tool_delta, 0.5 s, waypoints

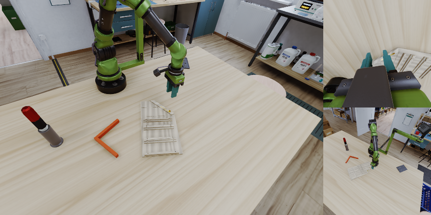R 90 501 558, 0 100 0, 48 0 -88, 34. Camera 584, 6 74 67, 100 -8 0

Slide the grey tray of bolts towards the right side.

R583420493501501466494
